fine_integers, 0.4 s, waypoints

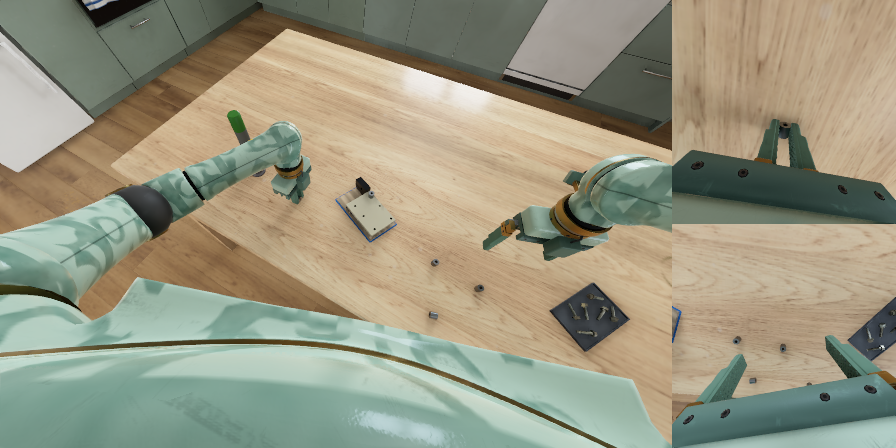R 373 -320 141, 0 0 -100, 0 -100 0, 110. L 487 196 15, 0 -1 -100, 95 -30 0, 15. Base. Camera 125 12 602, 45 9 -89, 19 -98 0
37279,-32040,14093,31407,12,1,11000,48700,19568,1534,25295,18597,-99,1471,0,0,0

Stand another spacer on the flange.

37266,-32029,14100,31407,14,3,11000,47900,18779,3433,25386,18523,18,0,2,7,0
